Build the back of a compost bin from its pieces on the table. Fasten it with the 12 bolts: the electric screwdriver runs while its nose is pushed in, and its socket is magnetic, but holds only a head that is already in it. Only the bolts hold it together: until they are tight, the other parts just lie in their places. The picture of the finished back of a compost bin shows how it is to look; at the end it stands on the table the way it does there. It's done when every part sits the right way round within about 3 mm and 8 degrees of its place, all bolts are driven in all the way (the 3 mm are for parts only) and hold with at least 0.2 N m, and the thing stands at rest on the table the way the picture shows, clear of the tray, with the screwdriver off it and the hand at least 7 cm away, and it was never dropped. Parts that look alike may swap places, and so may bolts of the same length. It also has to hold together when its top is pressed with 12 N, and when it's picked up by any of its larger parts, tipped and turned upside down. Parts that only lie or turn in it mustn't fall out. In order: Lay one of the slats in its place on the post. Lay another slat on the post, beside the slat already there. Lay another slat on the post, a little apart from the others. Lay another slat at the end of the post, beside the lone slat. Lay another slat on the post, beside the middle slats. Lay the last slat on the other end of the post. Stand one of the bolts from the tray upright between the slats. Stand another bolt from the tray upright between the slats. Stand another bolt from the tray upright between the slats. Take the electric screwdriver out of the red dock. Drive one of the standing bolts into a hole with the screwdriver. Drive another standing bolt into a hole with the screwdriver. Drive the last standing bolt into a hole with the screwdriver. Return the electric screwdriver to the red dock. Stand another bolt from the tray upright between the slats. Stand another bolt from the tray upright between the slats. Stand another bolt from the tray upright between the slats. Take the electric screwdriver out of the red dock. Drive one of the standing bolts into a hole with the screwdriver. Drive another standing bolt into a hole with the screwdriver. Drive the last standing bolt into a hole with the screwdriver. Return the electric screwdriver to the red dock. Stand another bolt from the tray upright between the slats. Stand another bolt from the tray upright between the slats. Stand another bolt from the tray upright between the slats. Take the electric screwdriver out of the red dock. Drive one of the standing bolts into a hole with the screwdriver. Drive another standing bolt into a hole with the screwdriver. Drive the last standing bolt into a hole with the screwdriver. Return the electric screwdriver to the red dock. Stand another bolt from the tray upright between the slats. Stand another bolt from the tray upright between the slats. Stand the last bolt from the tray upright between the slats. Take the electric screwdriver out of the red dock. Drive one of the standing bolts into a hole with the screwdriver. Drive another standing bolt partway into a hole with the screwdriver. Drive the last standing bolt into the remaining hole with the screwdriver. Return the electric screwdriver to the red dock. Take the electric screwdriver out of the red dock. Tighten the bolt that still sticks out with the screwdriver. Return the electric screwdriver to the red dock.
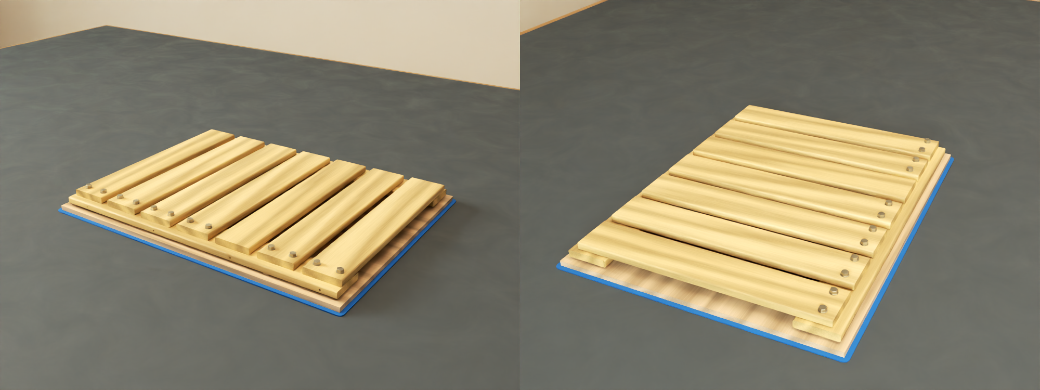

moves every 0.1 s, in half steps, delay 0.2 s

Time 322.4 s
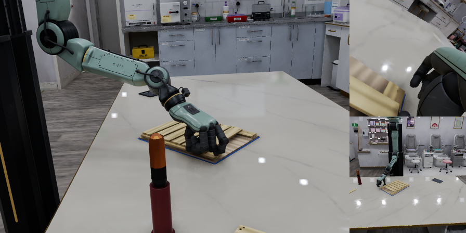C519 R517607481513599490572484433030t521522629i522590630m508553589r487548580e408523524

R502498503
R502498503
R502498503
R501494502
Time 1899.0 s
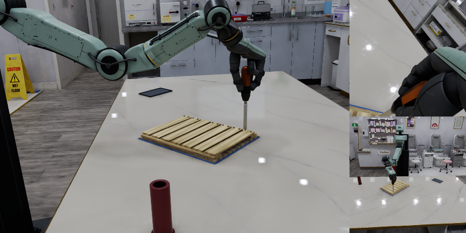C519 R550568525499600501586500552019t519536648i530573650m507576650r487552567e450544520

R500508500
R500508500
hold
R500510500
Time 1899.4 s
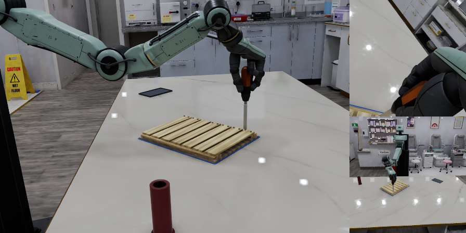C519 R550568525499600501586500552019t519536648i529573650m507576650r487552567e450544520

hold
hold
hold
R500508500
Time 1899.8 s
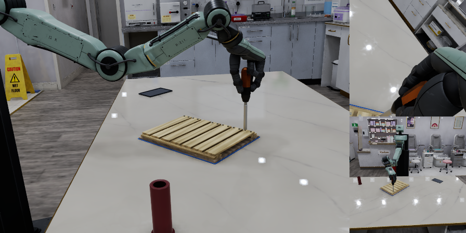C519 R550569525499600501586500552019t519536648i529573650m507576650r487552567e450545520

R500510500
hold
hold
hold
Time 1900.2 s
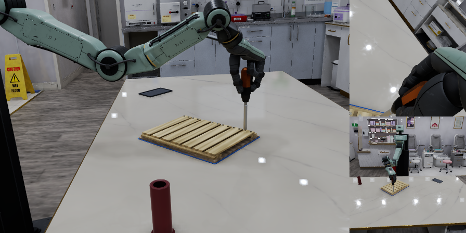C519 R550569525500600501586500552019t518536648i529573650m507576650r487552567e450545520

R502510499
hold
R499508498
hold
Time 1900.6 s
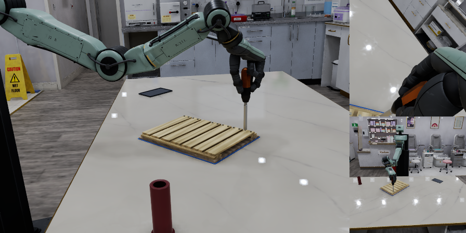C519 R550569525500600501586500552019t518536648i529572650m507576650r487552567e450545520

R500510500
R500510500
hold
hold
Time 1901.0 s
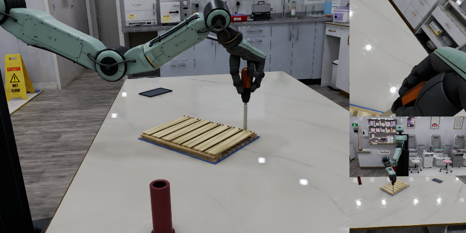C519 R550569525500600501586500552019t518536648i529572650m507576650r487552567e450545520

R500510500
hold
hold
hold
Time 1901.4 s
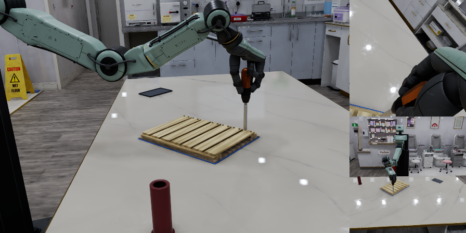C519 R550570525500600501586500552019t518536648i529572650m507576650r487552567e450545520

hold
R499510498
hold
hold
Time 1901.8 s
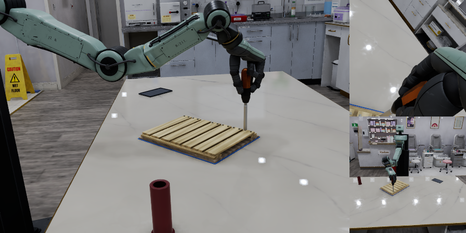C519 R550570525500600501586500552019t518536648i529572650m507576650r487552567e450545520

R500510500
hold
hold
hold
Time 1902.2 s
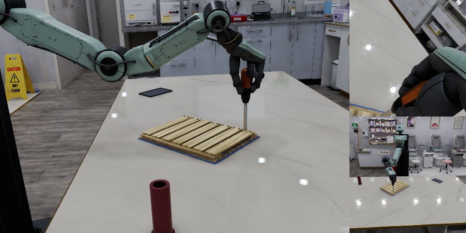C519 R550570525500600501586500552019t518536648i529572650m507576649r487552567e450545520

hold
R502510499
hold
R500510500
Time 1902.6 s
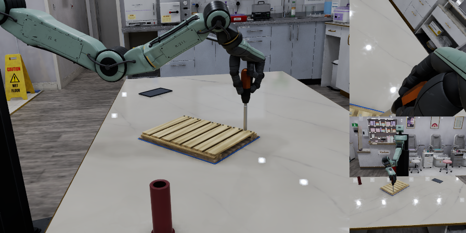C519 R550570525500600501586500552019t518536648i529572650m507576649r487552567e450545520

hold
hold
hold
hold
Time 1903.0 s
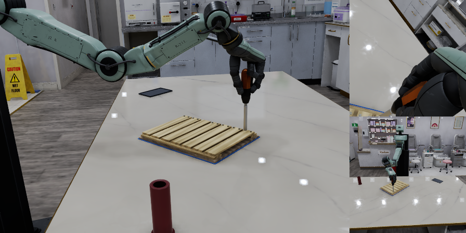C519 R550570525500600501586500552019t518536648i529572650m507576650r487552567e450545520

hold
hold
R499510498
hold
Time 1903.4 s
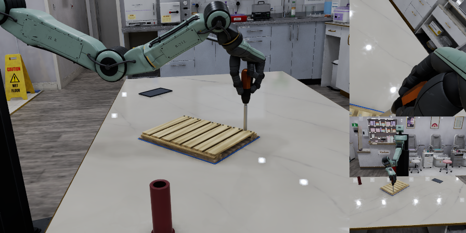C519 R550570525500600501586500552019t518536648i529572650m507576650r487552567e450545520

R500510500
hold
hold
hold
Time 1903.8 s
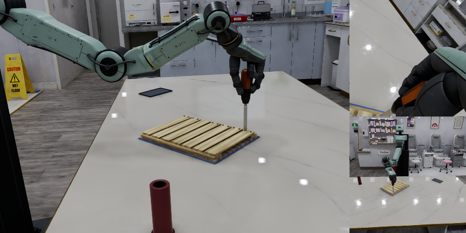C519 R550570525500600501586500552019t518536648i529572650m507576650r487552567e450545520

R500510497t512538485i498481492
Rt524538485i498487494m499477489
Rt527539485
Ri496485493
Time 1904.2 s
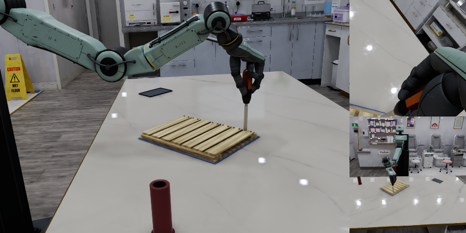C519 R550571525500600501585500553015t505537646i530565648m508577649r487552567e450545520

Rt514539484i496480491
Rt510538484m501479490
R500512500i496477490
hold
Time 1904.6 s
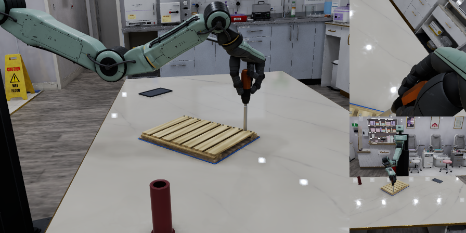C519 R550570525500600501586500552018t519536648i531572650m506575649r487552567e450545520

hold
hold
hold
hold
hold
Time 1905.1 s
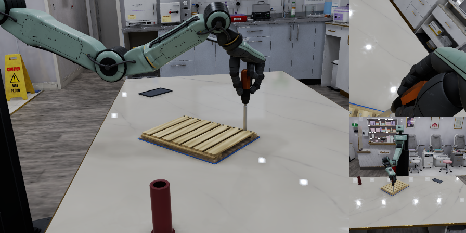C519 R550571525500600501586500552019t520536648i532572650m508576649r487552567e450545520

hold
Rm500480491
hold
Ri495477490
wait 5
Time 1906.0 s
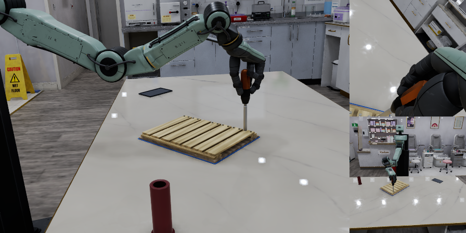C519 R550571524500600501586500552018t520536648i533571650m508576650r487552567e450545520

Ri494477490
hold
hold
Ri493477490
hold
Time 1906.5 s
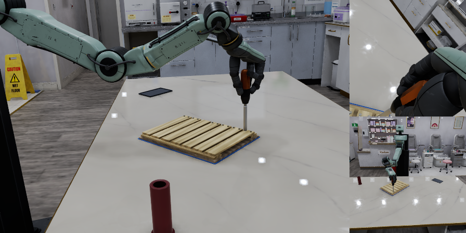C519 R550571524500600501586500552018t520536648i534571650m509576650r487552567e450545520

Rt508539484
Rt509539484
hold
hold
hold
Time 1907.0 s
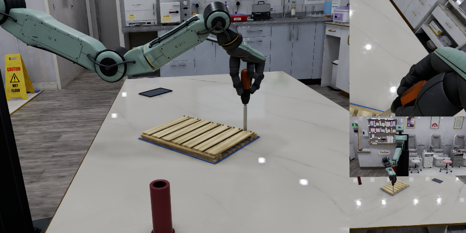C519 R550571524500600501586500552019t520536648i533571650m509576650r487552567e450545520

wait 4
Ri494476489
hold
Ri493476489
Ri491476488
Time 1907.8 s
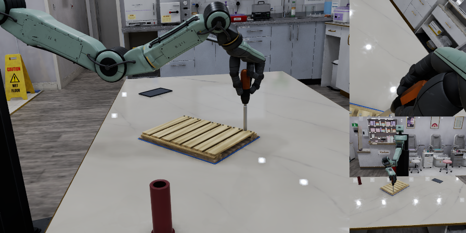C519 R550571524500600501586500552018t520536648i536570649m509576649r487552567e450545520

hold
Rt509539483i489476488
Ri487478489m498480490
Rt510539483
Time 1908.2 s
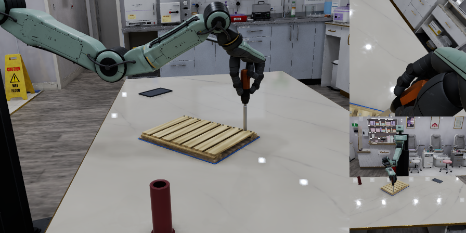C519 R550571524500600501586500552016t520536648i539567648m509576649r487552567e450545520

Rt511539483
Ri490478490
Rt512539483
Rt512539483
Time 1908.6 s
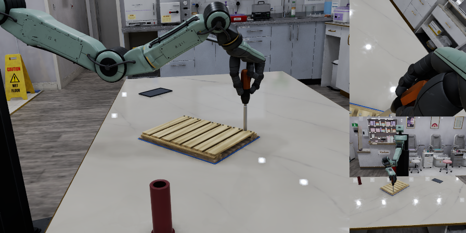C519 R550571524500600501586500552017t519536648i536569649m509576649r487552567e450545520

hold
hold
Rt512539483
hold
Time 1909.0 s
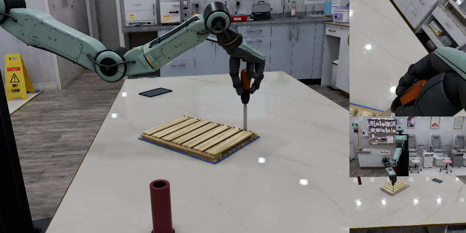C519 R550571525500600501586500552017t520536648i536569649m509576649r487552567e450545520

hold
hold
hold
hold
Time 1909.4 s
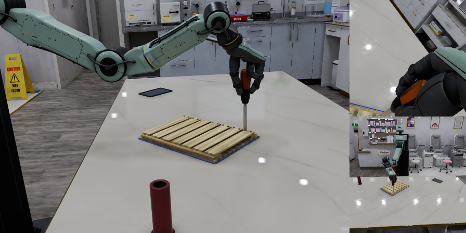C519 R550571525500600501586500552017t521536648i536569649m509575649r487552567e450545520

hold
hold
hold
Rt512540483
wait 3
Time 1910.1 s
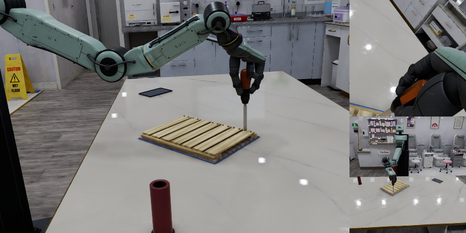C519 R550571524500600501586500552017t522536648i536570649m509575649r487552567e450545520

hold
R500500500
R498490501
R500482500
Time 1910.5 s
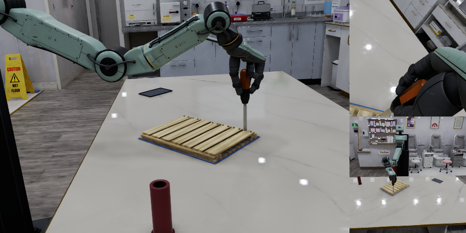C519 R550570525499600501586500552018t523536648i536570649m509575649r487552567e450545520

R501474502t509540483
R500464500i490475488m498482491
R497466500t506540482
R490476507i489475488
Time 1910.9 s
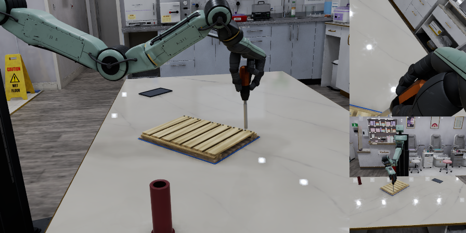C519 R550566525499600501586500552018t526535649i537570650m509574649r487552567e451543520

R480486520t507540482i486475488
R461494535i487475488
R447496546501500502500i490474488m500483491
R440498553t507538483i493474488
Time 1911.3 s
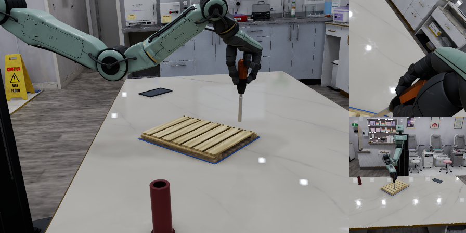C519 R545562529499600501586500552017t524537648i534573650m506573649r487552567e449547522

R441500555500500503500t504538484i495473489
R449502549i494471488m501487493
R460502540t500539483i490471487m500488493
R474508525i494471487
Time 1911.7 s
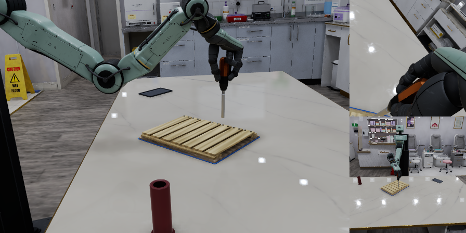C519 R533562540499600501586500551017t529537648i533575651m507570648r487552567e443558528

R488514511t494538484i499473490m501491495
R497512502t494538484i493470487m500491495
R500504500501500502500i488469486
R499498498501500502500i493468486
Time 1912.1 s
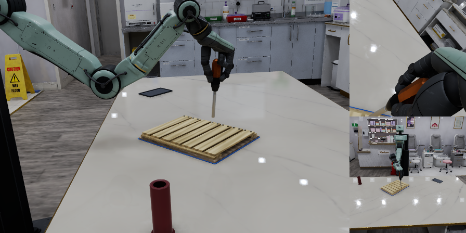C519 R529565544498600501586501551016t528538648i534576651m507570647r487552567e441561530

Rt497537484i494470487
Rt493536484i497471488m501492496
Rt487536485i498467487m501496498
Ri491467485m500490495
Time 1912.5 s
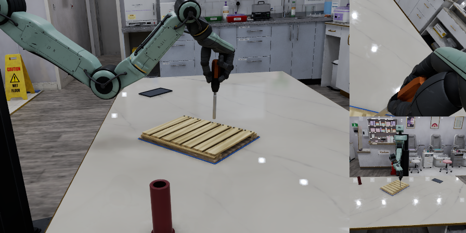C519 R529565544498600501586501551016t529538648i535576651m508570647r487552567e441561530

Ri493467486
Ri495470488m501488495
Rm501489495
Rt494536484i495469487
